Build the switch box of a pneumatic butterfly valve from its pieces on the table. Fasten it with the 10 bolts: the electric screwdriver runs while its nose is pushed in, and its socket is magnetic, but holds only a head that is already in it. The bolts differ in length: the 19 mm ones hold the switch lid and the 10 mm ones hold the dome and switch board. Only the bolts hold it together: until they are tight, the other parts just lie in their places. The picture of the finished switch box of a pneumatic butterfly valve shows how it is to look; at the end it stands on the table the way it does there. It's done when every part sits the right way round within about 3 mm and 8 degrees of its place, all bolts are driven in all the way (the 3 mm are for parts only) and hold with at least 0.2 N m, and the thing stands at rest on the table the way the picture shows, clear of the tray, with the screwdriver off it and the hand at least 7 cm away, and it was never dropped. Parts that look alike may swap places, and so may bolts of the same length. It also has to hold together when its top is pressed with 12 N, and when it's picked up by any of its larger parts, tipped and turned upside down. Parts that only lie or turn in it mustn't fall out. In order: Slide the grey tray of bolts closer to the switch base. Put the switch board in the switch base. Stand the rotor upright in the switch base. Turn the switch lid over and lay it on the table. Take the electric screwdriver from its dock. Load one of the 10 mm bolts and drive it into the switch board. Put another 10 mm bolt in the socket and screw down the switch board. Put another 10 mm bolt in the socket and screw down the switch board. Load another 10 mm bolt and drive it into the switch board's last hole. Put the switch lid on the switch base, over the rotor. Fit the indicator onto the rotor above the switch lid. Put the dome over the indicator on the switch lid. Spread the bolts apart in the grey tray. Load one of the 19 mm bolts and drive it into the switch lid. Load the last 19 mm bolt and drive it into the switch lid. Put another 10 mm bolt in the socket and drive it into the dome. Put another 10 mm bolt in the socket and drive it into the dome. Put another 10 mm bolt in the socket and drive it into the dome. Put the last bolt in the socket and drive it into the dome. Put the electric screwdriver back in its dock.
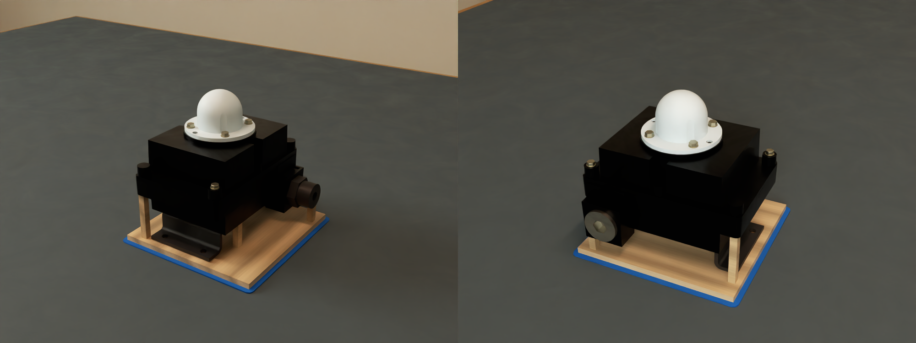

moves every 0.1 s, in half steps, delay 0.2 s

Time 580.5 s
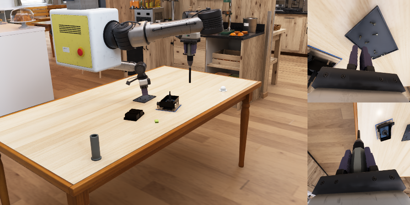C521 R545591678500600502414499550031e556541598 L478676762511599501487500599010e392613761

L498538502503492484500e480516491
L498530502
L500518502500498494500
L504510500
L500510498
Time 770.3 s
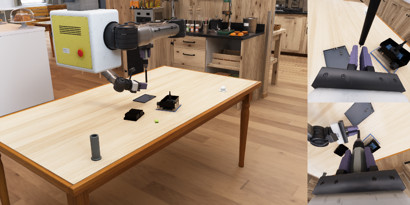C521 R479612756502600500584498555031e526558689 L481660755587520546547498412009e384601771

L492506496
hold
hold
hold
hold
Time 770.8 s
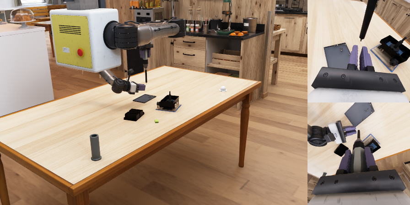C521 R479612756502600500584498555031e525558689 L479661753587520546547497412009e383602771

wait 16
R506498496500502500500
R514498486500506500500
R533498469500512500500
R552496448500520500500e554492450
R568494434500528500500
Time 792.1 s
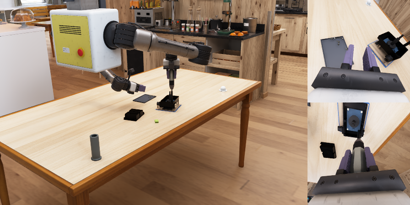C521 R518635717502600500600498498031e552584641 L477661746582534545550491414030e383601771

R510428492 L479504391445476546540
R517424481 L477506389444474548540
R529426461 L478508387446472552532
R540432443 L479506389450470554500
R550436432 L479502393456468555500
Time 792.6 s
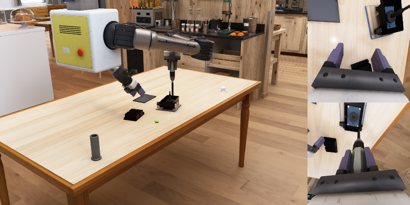C521 R520620713502600500600498498031e554578639 L471663719551581529572478435075e394602769

R552440424498500500500 L477498397460466553500
R552438422 L479498413469472545500
R550436422 L486500440479480531500
R550436426 L493502468489488518500
R548438425 L496502486496496508500
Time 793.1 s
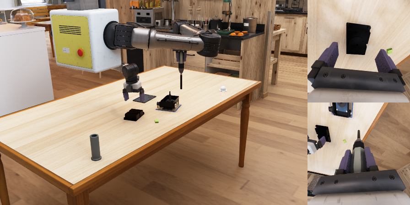C521 R532603695501600499600499498031e558569620 L466663695507600505592496461094e408609758

R540450439
R529464459
R515482480
R506492492
hold
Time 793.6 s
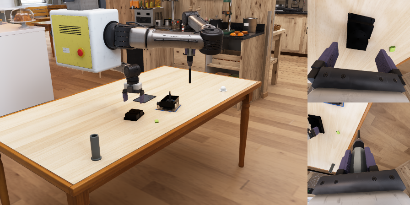C521 R542591680501600499600499498031e558562601 L465663692501600502593500464094e411611755

hold
hold
hold
R500498500
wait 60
L500508502
L498520502
L498540502
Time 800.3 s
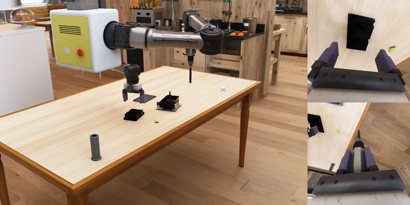C521 R542591679502600499600498498031e557562600 L465664692501600502593500464094e410611755

L498552500
L498550500
L500536500
L500520500
hold
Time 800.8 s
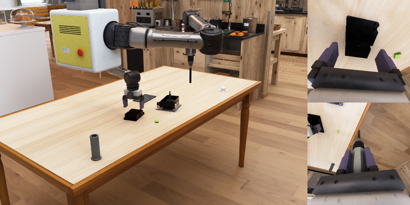C521 R542591679501600499600498498031e557562600 L465674692501600502593500464094e408615753

hold
L502500500
L502500500
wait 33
L500504500
L500514498500498500500
L500524498
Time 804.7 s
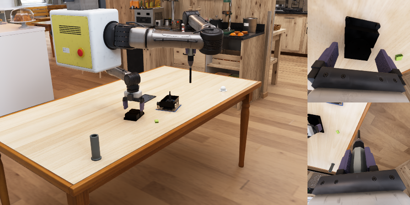C521 R542591679502600499600498498031e557562600 L465676692501600502593500464094e408616753

L502532498
L502530500
L500522500
L498512500
L500508500
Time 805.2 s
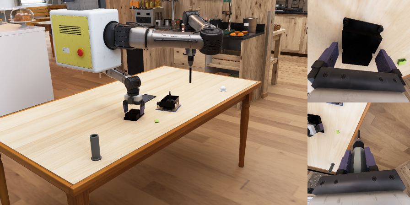C521 R542591679502600499600498498031e557562600 L465682692501600502594500465094e408618751

hold
L502502500
hold
L500500500498500500460
L500500500498500500460
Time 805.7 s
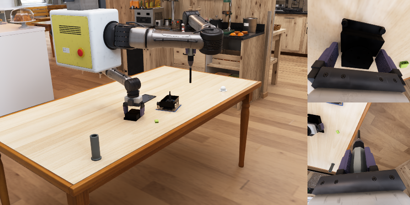C521 R542591679502600499600498498031e557562600 L465683692501600502594500465094e407619750

L500500500500500500460
hold
hold
L500500500500500500460
L500500502500500500460
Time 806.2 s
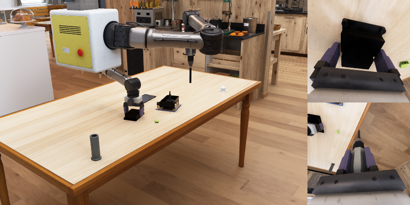C521 R542591679502600499600498498031e557562600 L465684692501600502594500465079e407619750

L500500502500500500490
L500500502500500500490
L500500502500500500490
hold
hold
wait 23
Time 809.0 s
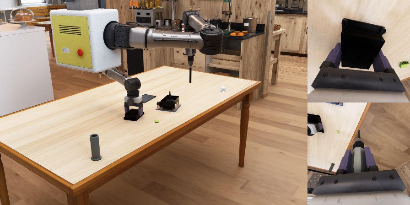C521 R542591679501600499600498498031e557562600 L465683692501600502594500465075e407619750

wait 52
L502498500
L502486500
L504472502
L510452510
L519436521
L533436539
L542446557
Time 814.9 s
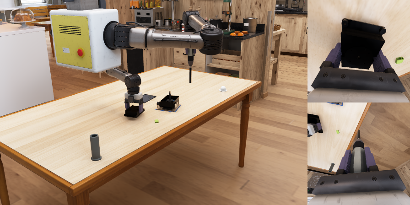C521 R542591679501600499600499498031e557562600 L466677693501600502594500465075e408617752

L552452572
L560454576
L564456578
L566458578
L566460580
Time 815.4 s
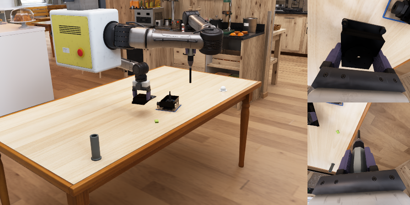C521 R542591679502600499600498498031e557562600 L480662711501600502594500465075e412604760

L566464578e526458509
L562468576
L556470570
L540476551
L525482533
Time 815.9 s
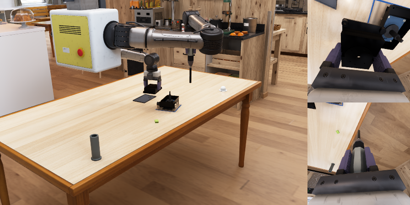C521 R542591679502600499600498498031e557562600 L494654729501600502594500465075e417596761

L512490514
hold
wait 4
L500498500498500500500
hold
hold
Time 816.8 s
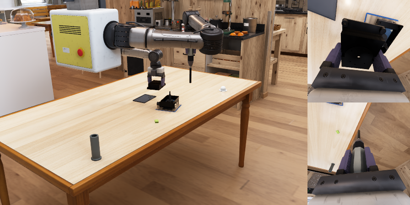C521 R542591679501600499600498498031e557562600 L499652735501600502594500465075e420593761

hold
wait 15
L506500500
L512500496
L526500489
L543500483
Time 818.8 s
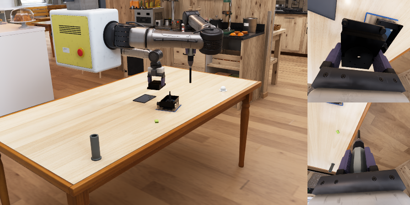C521 R542591679501600499600499498031e557562600 L500652735501600501594499465075e420593761

L555500480
L559500476
L559502476
L555508476
L545518481
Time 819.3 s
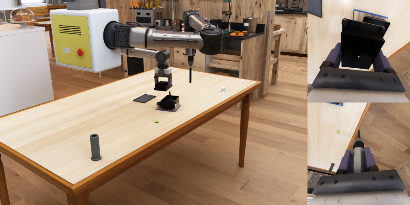C521 R542591679502600499600498498031e557562600 L513652729501600501594500465075e433593751

L530530489
L514536496
L506536498
L502526500
L502516500
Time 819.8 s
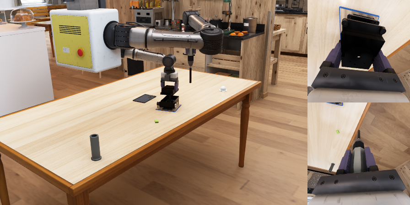C521 R542591679502600499600498498031e557562600 L519659726501600501594500465075e439595743

hold
hold
hold
hold
L500498500
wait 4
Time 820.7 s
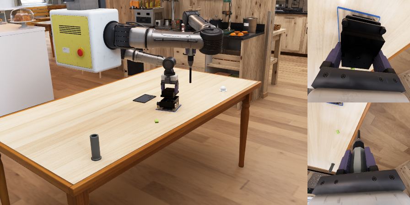C521 R542591679501600499600498498031e557562600 L520662726501600501594499465075e439597742

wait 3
L500500500
L502504500
L502508500
L502508500
L500508500
L500508500
L502508500
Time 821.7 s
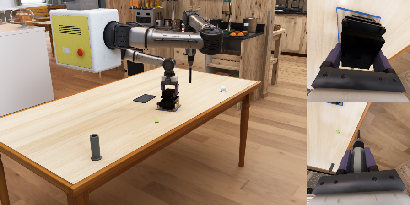C521 R542591679502600499600498498031e557562600 L520664726501600501594499465075e439597741

L502508500
L502508500
L502508500
L502508500
L500508500
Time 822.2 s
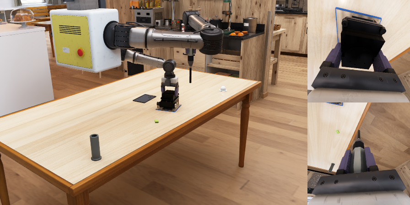C521 R542591679501600499600498498031e557562600 L520666726501600501594500465075e440598740

L500510500
L500510502
L502508502
hold
L502498500
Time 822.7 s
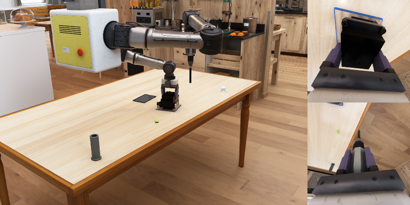C521 R542591679501600499600498498031e557562600 L520668726501600502594500465075e440599738

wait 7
L502502502
L502504502498496500500
L502504502498494500500
hold
L502504500498496500500
L500504500500500500500
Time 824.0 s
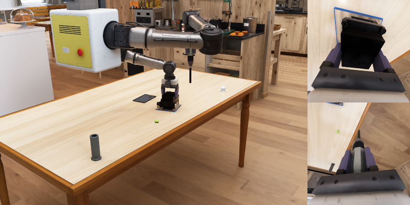C521 R542591679501600499600499498031e557562600 L520668726501600501594500465075e440599738

L500502500500504500500
L500502500498506500500
L500502500498506500500
L502502500498508500500
hold
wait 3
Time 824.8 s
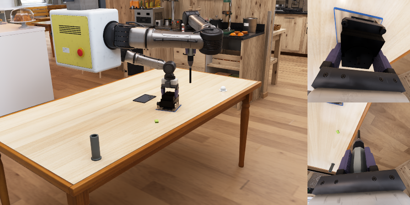C521 R542591679501600499600499498031e557562600 L520668726501600501593500464075e440599738

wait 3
L502504500500508500514
L502504500500508500513
hold
hold
L500502500
hold
L498498502
L500490500
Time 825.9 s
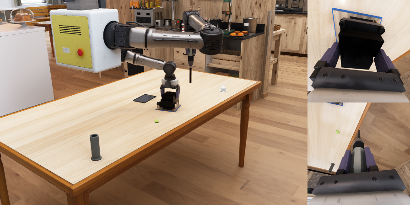C521 R542591679501600499600499498031e557562600 L520669726501600501592500461088e440600738

L502478500
L502462502
L502456502
L500462500
L500476500
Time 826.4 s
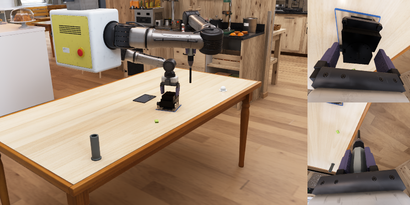C521 R542591679501600499600498498031e557562600 L520663726501600501592499461088e440598740

hold
hold
hold
hold
hold
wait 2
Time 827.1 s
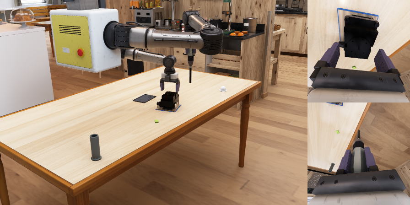C521 R542591679501600499600498498031e557562600 L520659726501600501592500461088e439596742

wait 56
L502498500500500500460
L496494496500498500460
L488486488500494500460
L471476475500486500500
L453468461500478500460
L436472448500470500463e461506537
L426482438500464500500
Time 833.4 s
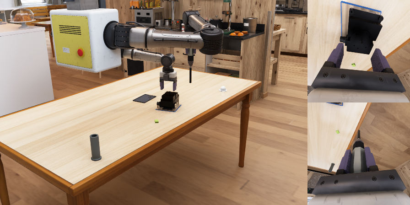C521 R543591679501600499600498498031e557562600 L516655723501600501595499467065e437596745

L422496434500462502500
L422508432500462502500
L424522434500462502500
L428538438500464500500
L434552444500468502500
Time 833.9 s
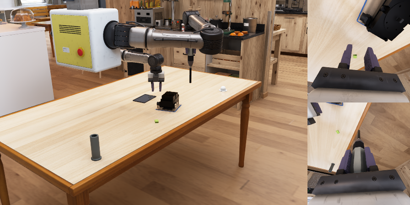C521 R542591679501600499600499498031e557561600 L498653708501600502600499498033e427601751

L442558444500470502500
L453550455500476500500
L467534469500484500500
L480518485500492500500
L494508496500496500500
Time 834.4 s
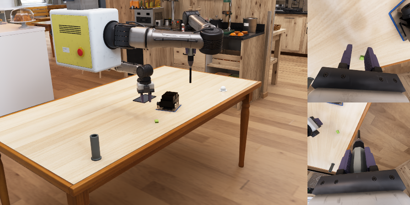C521 R542591679501600499600499498031e557561600 L483665695500600502597499524033e418614748

hold
hold
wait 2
B500498497
B500492484
B500483466
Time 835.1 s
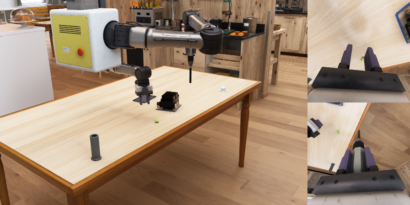C521 R542591679502600499600498498031e557561600 L481667694500600502596500527033e417616747

B499476450
B500473445
L500500494 B501476452
B501485470
hold
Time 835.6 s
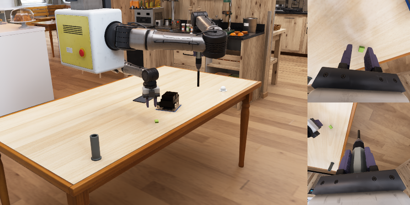C521 R554591654501600498599498484031e557561571 L495667676500600502599499513033e441616738

hold
hold
hold
hold
hold
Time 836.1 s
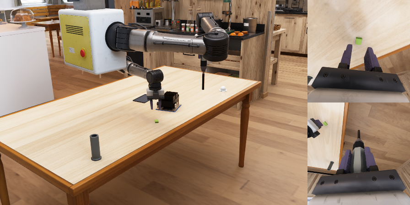C521 R556591649501600499598499481031e557562568 L497667674500600502600500509033e444616737

hold
hold
hold
hold
hold
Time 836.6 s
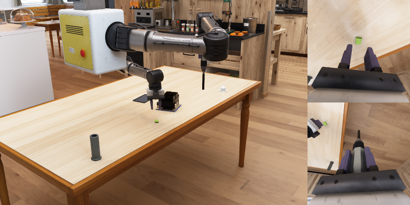C521 R556591648501600499598498481031e557561568 L498667673500600502600500509033e444616737

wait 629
L500500500500498500500
L500500500500494500500
L500500498500488500500
L500500498500482500500e502500498
L502500498500476500500
